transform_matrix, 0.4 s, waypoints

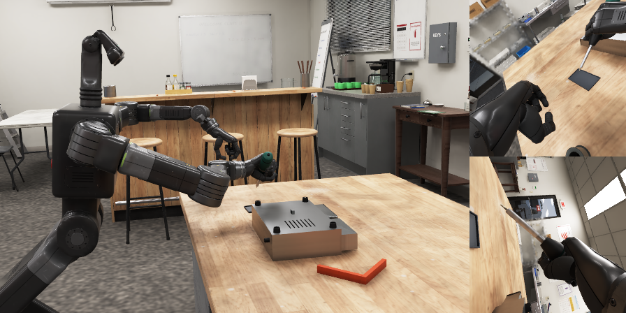R 628 87 902, 85 -24 -46, 49 68 55, 0, tips 37 65 102, 19 34 73, 6 32 73, -9 28 70, -21 27 69. L 502 385 912, -2 -16 -99, -96 29 -3, 4, tips 17 -33 107, 18 -61 108, 6 -43 74, -10 -40 66, -21 -39 59. Base. Camera 179 -1571 1303, 17 97 -19, 98 -18 -4
right matrix: -0.176 0.490 0.854 0.628 0.696 0.675 -0.244 0.087 -0.696 0.551 -0.460 0.902; gripper: 0.000; thumb: 0.037 0.065 0.102; index: 0.019 0.034 0.073; middle: 0.006 0.032 0.073; ring: -0.009 0.028 0.070; little: -0.021 0.027 0.069
left matrix: -0.288 -0.957 -0.018 0.502 -0.944 0.287 -0.165 0.385 0.163 -0.031 -0.986 0.912; gripper: 0.004; thumb: 0.017 -0.033 0.107; index: 0.018 -0.061 0.108; middle: 0.006 -0.043 0.074; ring: -0.010 -0.040 0.066; little: -0.021 -0.039 0.059
base: 0.000 0.000 0.000

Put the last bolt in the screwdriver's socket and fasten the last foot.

right matrix: -0.181 0.491 0.853 0.610 0.462 0.808 -0.367 0.050 -0.868 0.327 -0.372 0.940; thumb: 0.034 0.072 0.098; index: 0.022 0.045 0.053; middle: 0.006 0.044 0.055; ring: -0.010 0.042 0.050; little: -0.023 0.040 0.048
left matrix: -0.446 -0.895 -0.004 0.439 -0.894 0.446 -0.045 0.421 0.042 -0.016 -0.999 0.951; index: 0.018 -0.060 0.108; middle: 0.006 -0.044 0.073; little: -0.021 -0.040 0.059
